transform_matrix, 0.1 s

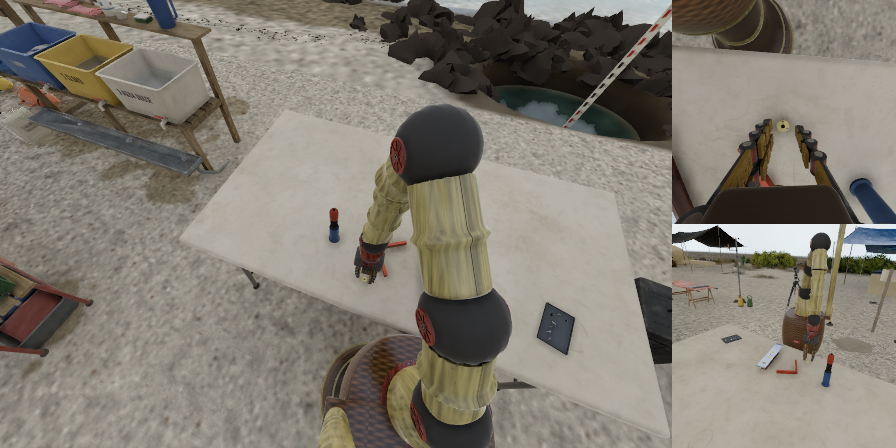R 400 151 48, 0 0 -100, 10 99 0, 36. Base. Camera 45 205 960, 52 8 -85, 16 -99 0
matrix: -0.995 0.104 -0.003 0.400 0.104 0.995 -0.001 0.151 0.003 -0.002 -1.000 0.048; gripper: 0.036
base: 0.000 0.000 0.000

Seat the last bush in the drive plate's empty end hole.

matrix: -0.993 0.121 -0.004 0.400 0.121 0.993 -0.002 0.150 0.003 -0.002 -1.000 0.047
